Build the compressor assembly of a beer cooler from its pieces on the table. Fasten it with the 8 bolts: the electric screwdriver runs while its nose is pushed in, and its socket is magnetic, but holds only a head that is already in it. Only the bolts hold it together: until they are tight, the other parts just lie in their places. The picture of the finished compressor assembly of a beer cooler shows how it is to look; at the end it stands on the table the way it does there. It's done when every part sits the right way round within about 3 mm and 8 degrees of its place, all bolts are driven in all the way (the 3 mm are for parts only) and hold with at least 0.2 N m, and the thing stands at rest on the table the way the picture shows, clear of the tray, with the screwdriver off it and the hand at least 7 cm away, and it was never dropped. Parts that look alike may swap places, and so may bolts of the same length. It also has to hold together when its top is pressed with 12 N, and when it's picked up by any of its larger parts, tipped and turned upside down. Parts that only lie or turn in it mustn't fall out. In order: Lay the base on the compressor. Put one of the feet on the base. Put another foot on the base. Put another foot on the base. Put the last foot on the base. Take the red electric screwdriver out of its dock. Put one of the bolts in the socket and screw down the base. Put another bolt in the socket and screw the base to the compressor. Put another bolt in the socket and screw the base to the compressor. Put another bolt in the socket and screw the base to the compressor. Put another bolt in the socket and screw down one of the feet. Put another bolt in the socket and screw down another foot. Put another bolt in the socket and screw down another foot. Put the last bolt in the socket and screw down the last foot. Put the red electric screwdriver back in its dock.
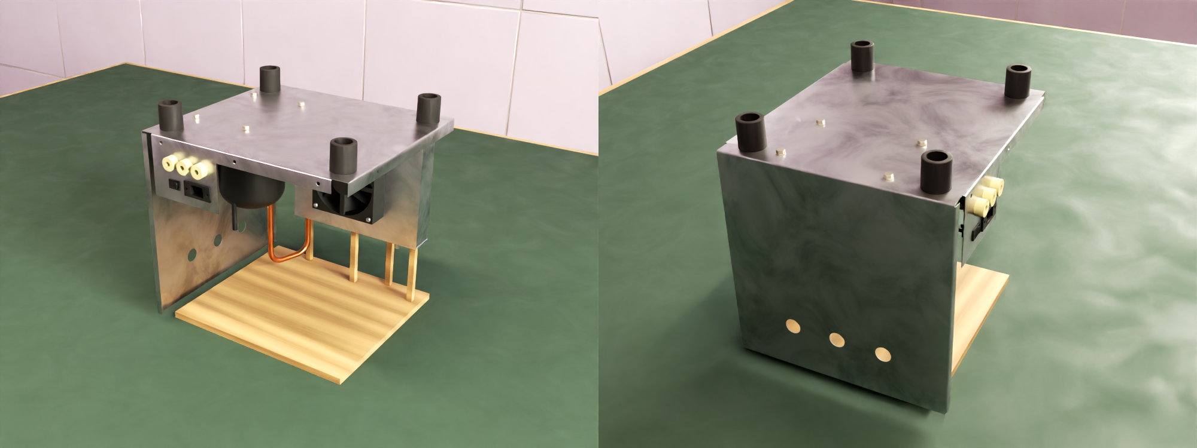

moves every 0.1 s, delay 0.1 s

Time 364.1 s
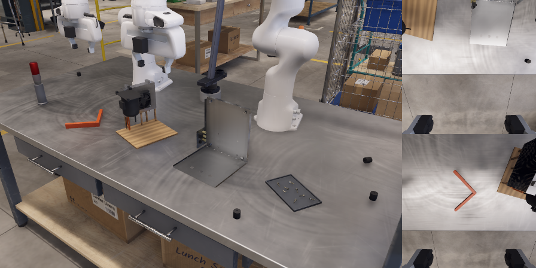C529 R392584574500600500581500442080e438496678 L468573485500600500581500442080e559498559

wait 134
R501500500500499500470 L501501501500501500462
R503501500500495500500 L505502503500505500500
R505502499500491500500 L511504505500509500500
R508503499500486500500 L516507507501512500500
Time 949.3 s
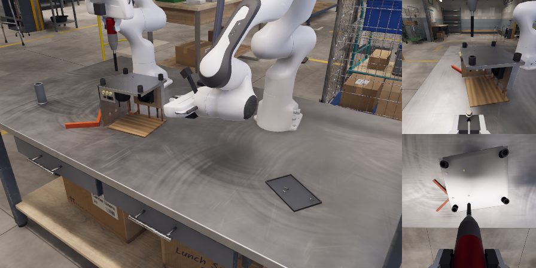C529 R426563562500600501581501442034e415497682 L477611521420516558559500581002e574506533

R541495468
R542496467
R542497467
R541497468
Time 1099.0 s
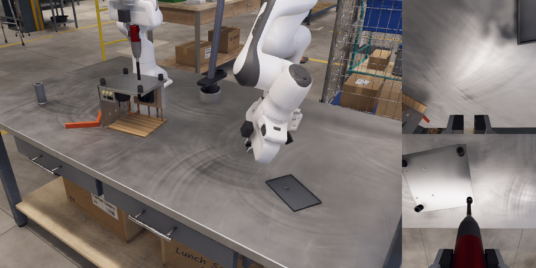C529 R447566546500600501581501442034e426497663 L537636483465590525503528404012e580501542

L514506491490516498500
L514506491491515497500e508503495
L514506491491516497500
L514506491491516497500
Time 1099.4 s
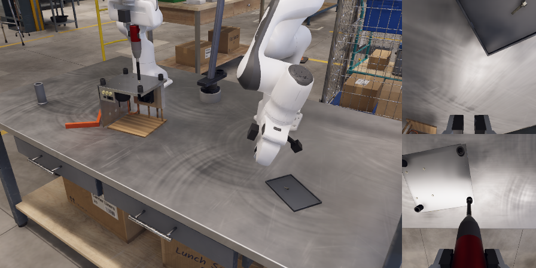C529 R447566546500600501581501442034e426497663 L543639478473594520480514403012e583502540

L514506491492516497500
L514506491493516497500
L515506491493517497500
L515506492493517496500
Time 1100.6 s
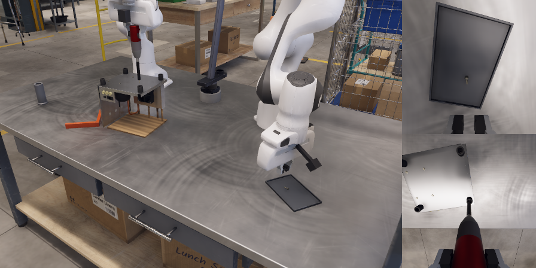C529 R447566546500600501581501442034e426497663 L561646467498600501417499444012e588507533

L502517498499503499500
L500513500
L500505500
hold
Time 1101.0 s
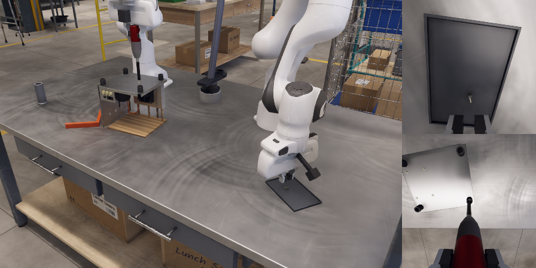C529 R447566546500600501581501442034e426497663 L563653466501600500413500450012e589511527

hold
hold
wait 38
R500501500 L500502500500498500500
R500505500 L500506500500495500500
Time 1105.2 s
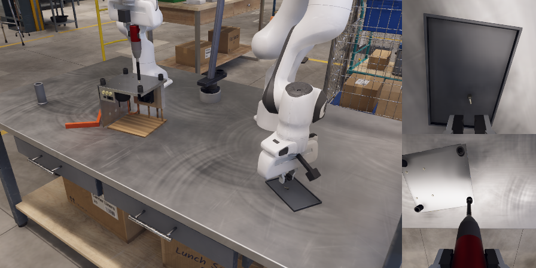C529 R447566546500600501581501442034e426497663 L563653466501600499414500449012e589511527

R500509500 L499509500500493500500
R501511500 L498511499500493500500
R500510499 L499509499500494500500
R500508500 L499507500
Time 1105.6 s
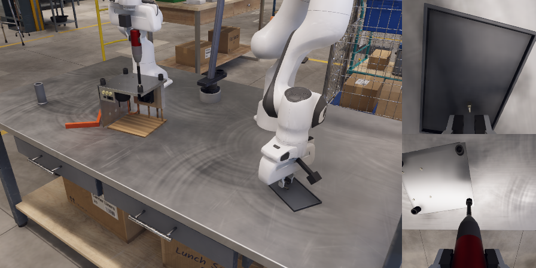C529 R447570546500600501581501442034e426497662 L563657466500600500419500441012e588513524

R499506500 L499503499499499500500
R500505500 L499502500
R500503500 L500502501
L500502501
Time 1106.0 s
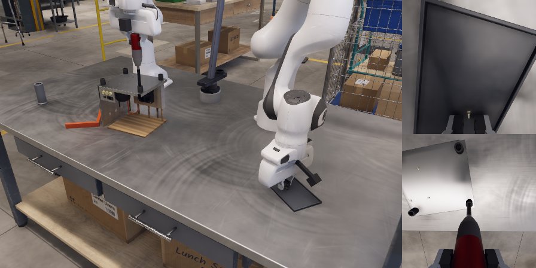C529 R447572546500600501581501442034e427497662 L563659466500600499420500439012e587514522

L500502500
hold
L500501500
hold
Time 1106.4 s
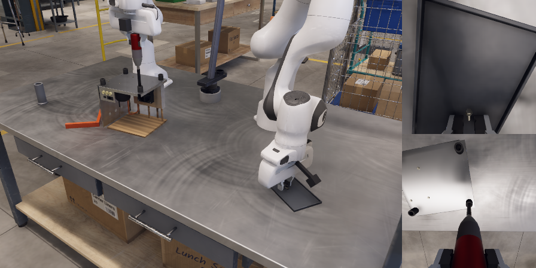C529 R447572546500600501581501442034e427497661 L563659466500600499420500440012e587515521

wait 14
R500500500
R500498500
R500497500 L500500499
hold
R500499500
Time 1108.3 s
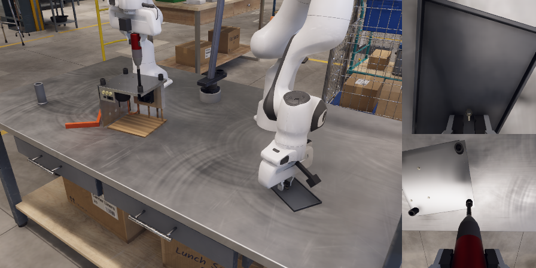C529 R447572546500600501581501442034e427497662 L563659466500600499420500440012e587515521

R500501500
hold
R500501500
R500501500
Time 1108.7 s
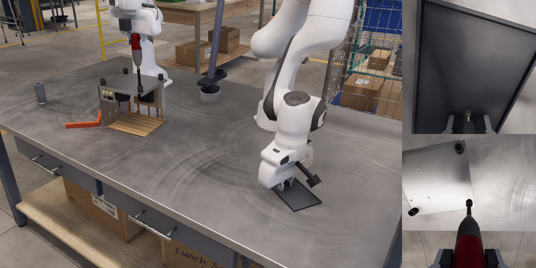C529 R447572546500600501581501442034e427497662 L563659465500600499420500440012e587515521

hold
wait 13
R500499500
R500497500 L500499500
R501496501
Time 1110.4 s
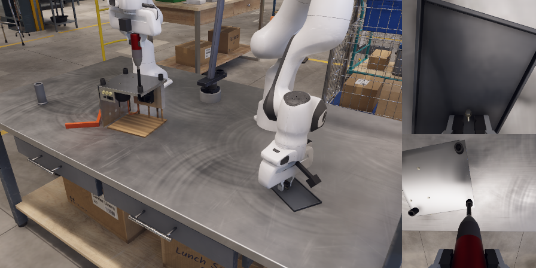C529 R447572546500600501581501442034e427497662 L563659465500600499420500440012e587515521

hold
R501499500
R500501499
R500502499
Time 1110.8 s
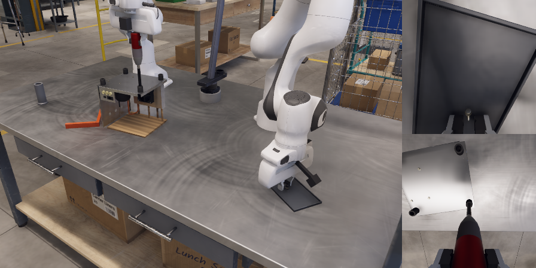C529 R447572546500600501581501442034e427497662 L563659465500600499420500440012e587515521

R500502500
hold
R501500500
hold
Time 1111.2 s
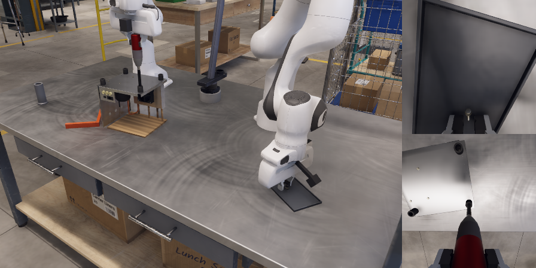C529 R447573546499600501581501442034e427497662 L563659465500600499420500440012e587515521

hold
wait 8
R499500500
R498502500
R498502500
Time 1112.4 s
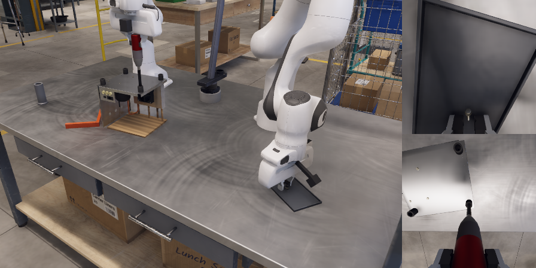C529 R447573546500600501581501442034e427497661 L563659465500600499420500440012e587515521

R499502500
R500501500
R500501501
hold
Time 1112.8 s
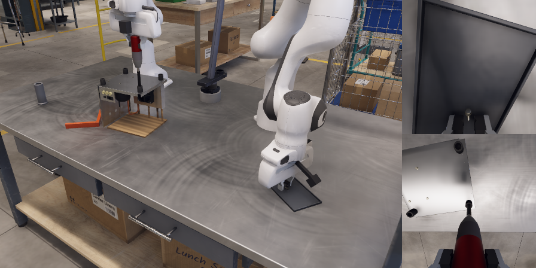C529 R447574546500600501581501442034e428497661 L563659465500600499420500440012e587515521

hold
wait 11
L500501501500500500488
R500498500
R501497500 L500500500
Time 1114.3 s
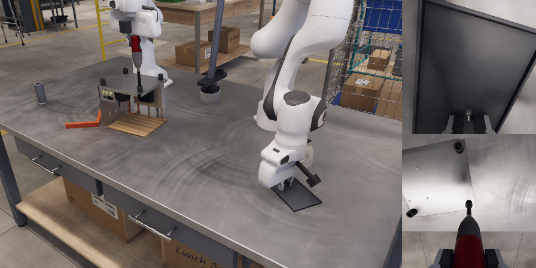C529 R447574546500600500581501442034e427497662 L563659466500600499420500440011e587515521

hold
hold
R501500500
R500501500 L500498500
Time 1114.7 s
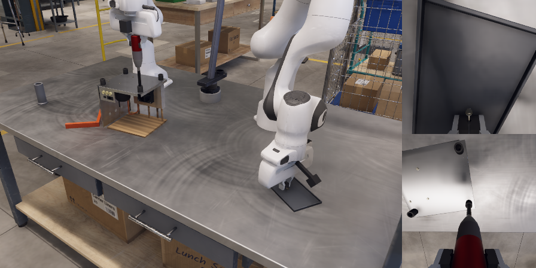C529 R447574546500600501581501442034e427497661 L563659465500600499420500440002e587515521

R500501500 L500492500
L500487500
L500485499
L500488500
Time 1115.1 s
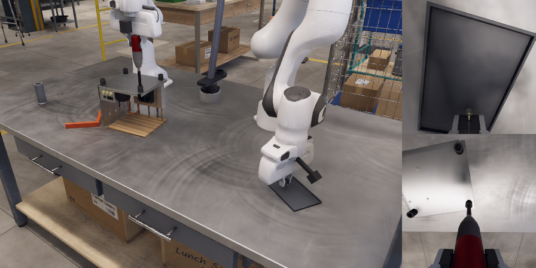C529 R447574546500600501581501442034e428497661 L563655465500600499420500440002e587513524

L500493500
hold
hold
hold
hold
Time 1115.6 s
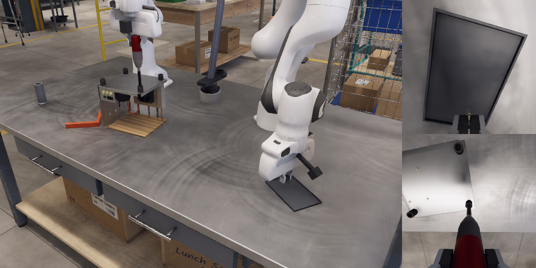C529 R447574546500600501581501442034e427497661 L563653465500600499420500440002e587511527

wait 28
R500499500 L499495500501499500500
R500497500 L499488501501498501500
L495485503501494502500
R499497500 L490490506503488504500
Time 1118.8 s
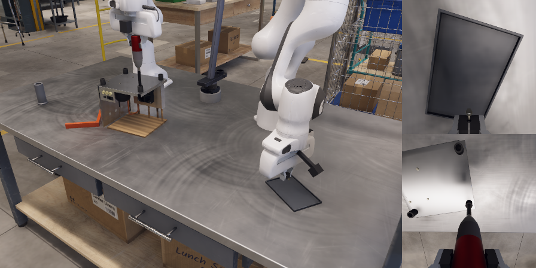C529 R447574546500600501581501442034e427497662 L562650466500600500422499437002e587509529

R499499500 L486494508505485505500
R499500499 L486494509505484505500
R500502499 L486493509505483505500
L485494509506483505500
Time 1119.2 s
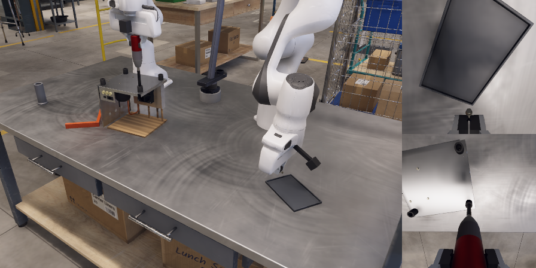C529 R447574546500600501581501442034e427497662 L557646469492600505439499421002e587507532

R500501500 L485494509507484504500
L486493509507485504500
L487493509507484504500
L486493509507484504500
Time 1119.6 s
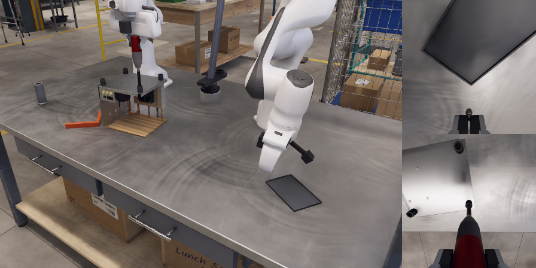C529 R447574546500600501581501442034e428497661 L551644473484598512460504408002e586505535

L485493508507484503500
L486493508508484503500
L486494508508484503500
L486494508508485503500
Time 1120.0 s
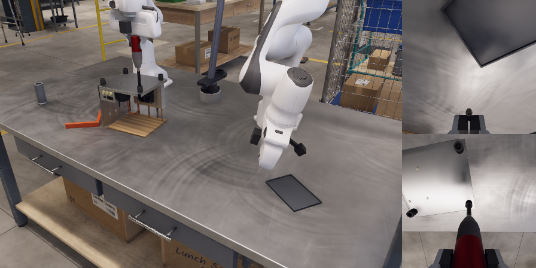C529 R447574546500600501581501442034e428497661 L545641477476595518484514402002e584504538

L486494509509485503500
L486493509510485503500
L485493509510485502500
L486493508510486501500
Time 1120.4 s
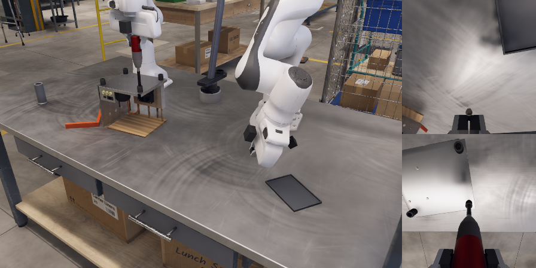C529 R447574546500600501581501442034e428497661 L538638481467591524506527404002e582502540

L487493508510486501500e499499503
L487493509510485502500
L486494509511485502500
L486494509511486501500
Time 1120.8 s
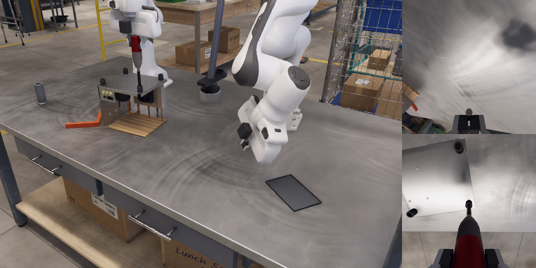C529 R447574546500600501581501442034e428497661 L532635485460587529527541413002e581502542

L486494508511487501500
L486493509512487501500
L486493509512487500500
L486493508512487500500
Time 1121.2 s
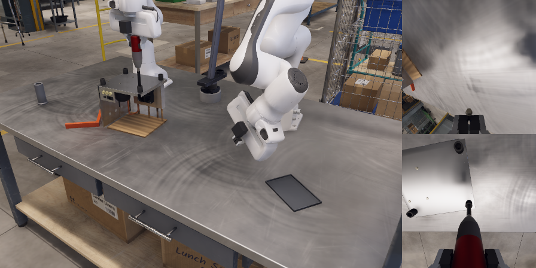C529 R447574546500600501581501442034e428497661 L527632489453581535543556429002e579501543

L486494508513487500500
L486494508513487500500
L486493508513488500500
L486493508513488499500
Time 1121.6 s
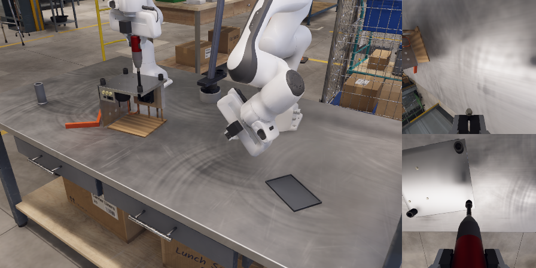C529 R447574546500600501581501442034e428497661 L520630493446574539556567451002e578501543

L486493508514488499500
L486492509514489499500
L486492509514489499500
L485493509514489499500
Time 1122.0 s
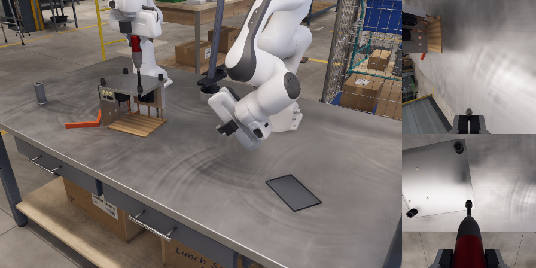C529 R447574546500600501581501442034e428497661 L514626497440567544564573476002e577501543

L486494509514490499500
L487494509514490499500
L487493508515490498500
L487493508516491498500
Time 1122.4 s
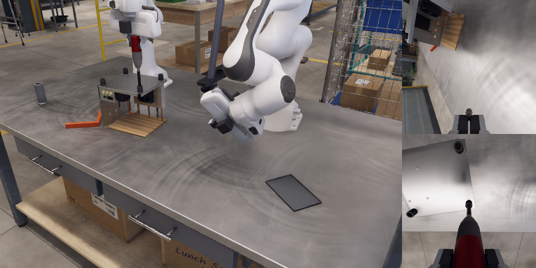C529 R447574546500600501581501442034e428497661 L508624501434559547568573503002e576501543

L486493508516492498500e505502494
L486493509515491498500
L486493509515492498500
L487493510516492498500
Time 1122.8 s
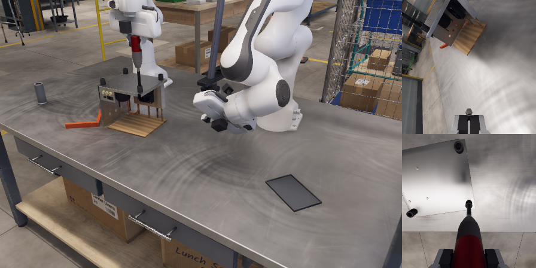C529 R447574546500600501581501442034e428497661 L502620504430550551569566529002e577501542

L487493509517492498500
L486493509516493497500
L486493509516494497500
L486493509516494497500e505503493
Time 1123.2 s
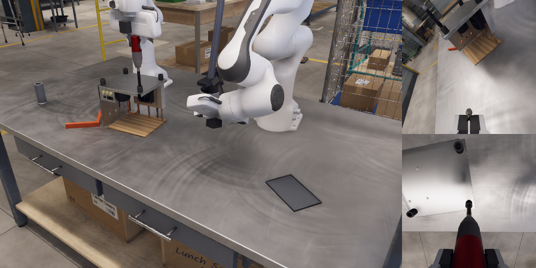C529 R447574546500600501581501442034e428497661 L496617508426541554567553552002e577502540

L486494509517494497500
L486494508517494497500
L486494508517495497500
L487493507516495497500
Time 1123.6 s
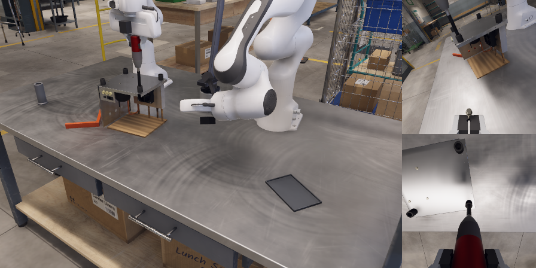C529 R447574546500600501581501442034e427497661 L490615512423531556564533569002e579503537

L487492508517495497500
L486492509517496497500
L485494509516497497500
L484495510514497498500
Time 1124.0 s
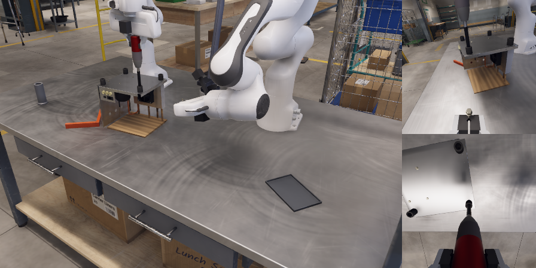C529 R447574546500600501581501442034e428497661 L484612516421520557560511579002e579505534

L484497512510498499500
L484500512
L489501508
L495501503
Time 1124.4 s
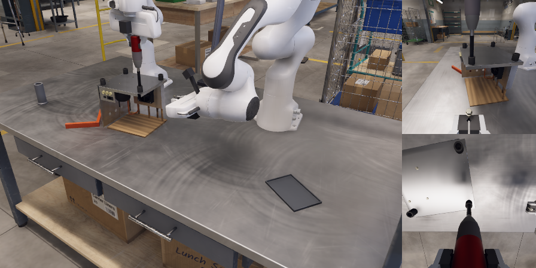C529 R447574546500600501581501442034e428497661 L477611521420515558559500581002e579507530

hold
L500500500
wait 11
R500503500
R500504500
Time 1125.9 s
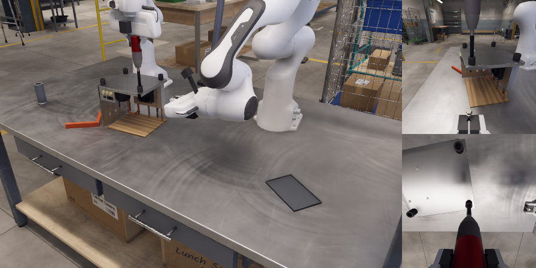C529 R447574546500600501581501442034e427497661 L477611521420515558558500581002e578507530

R500504500
R500504501
hold
hold
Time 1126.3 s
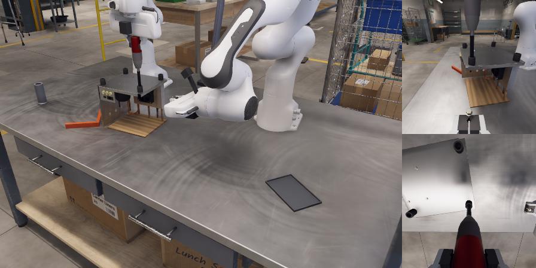C529 R447575546499600501581501442034e428497661 L477611521420515558558500581002e578507530

hold
hold
R500504500
hold
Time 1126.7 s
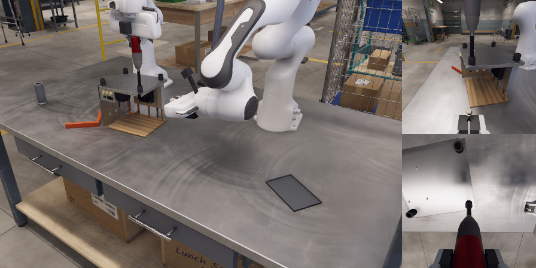C529 R447575546500600501581501442034e428497661 L477611521420515558558500581002e578507530

R500504500
hold
hold
hold
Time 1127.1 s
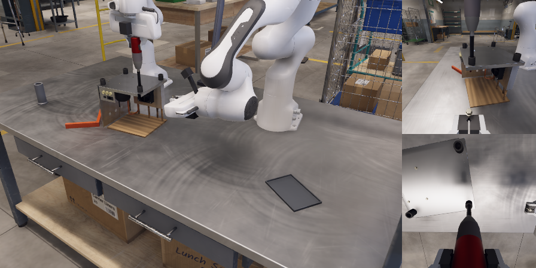C529 R447575546499600501581501442034e428497661 L477611521420515558558500581002e578507530

R500504500
hold
hold
R500503501
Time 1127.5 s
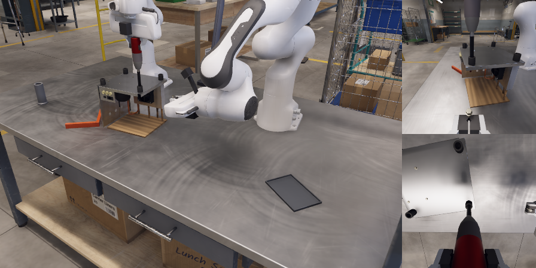C529 R447575546499600501581501442034e428497661 L477611521420515558558500581002e578507530

hold
hold
hold
R500504500
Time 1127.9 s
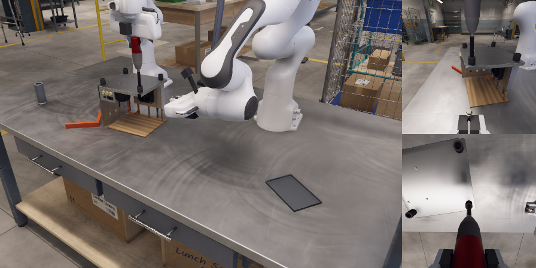C529 R447575546499600501581501442034e428497661 L477611521420515558558500581002e578507530

hold
hold
hold
hold
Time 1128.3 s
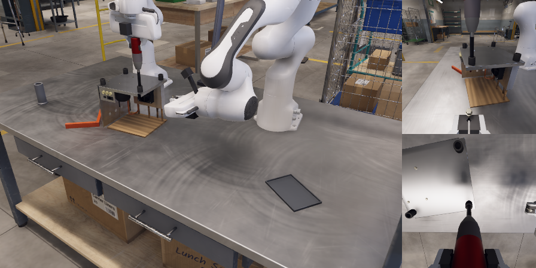C529 R447576546499600501581501442034e428497661 L477611521420515558558500581002e578507530

R500504501
hold
hold
R499503500
